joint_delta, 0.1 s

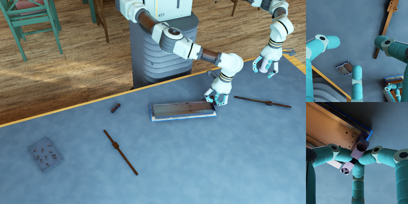R joints 84 -12 -101 44 -126 107 127, 568 55 41, -3 -17 -99, 27 95 -17, 7, tips 0 -16 133, 8 6 131, -6 6 132. L joints 89 49 -86 86 -129 113 0, 548 330 140, 0 0 -100, 100 0 0, 59, tips 0 38 146, 33 -19 147, -32 -19 147. Torso joints 305. Base. Camera 1280 -539 986, -63 24 -73, 36 93 0

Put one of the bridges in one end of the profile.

R486496496491494486505493t500506497i497497498m504496497 L500500500500500500500501t500500500i500500500m500500500 B500500500
